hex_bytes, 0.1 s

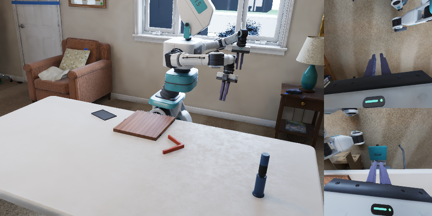R 414 643 1790, -17 95 -26, 83 -1 -55, 11. L 605 531 2194, 0 100 -1, -93 1 37, 16. Base. Camera 767, 1 37 93, 100 -3 0

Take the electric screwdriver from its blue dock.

7FB7FF803800800800E9E8067FD801800800800E008FC8007FF
